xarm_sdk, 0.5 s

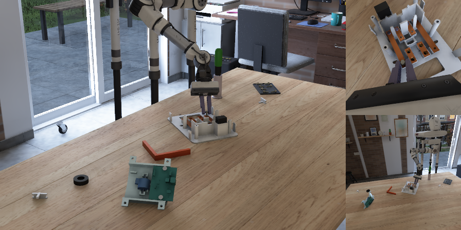R 617 -425 39, 43 -44 -79, -70 -71 2, 13. Base. Camera 1671 -1985 779, -57 73 -37, 79 62 0
arm.set_servo_cartesian([617.4, -425.4, 39.3, 178.3, -37.9, -43.4])
arm.set_gripper_position(103)
base.move(0.0, 0.0, 0.0)

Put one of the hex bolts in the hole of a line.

arm.set_servo_cartesian([617.3, -425.5, 35.4, 178.3, -37.9, -43.4])
arm.set_gripper_position(219)
base.move(0.0, -0.2, 0.0)
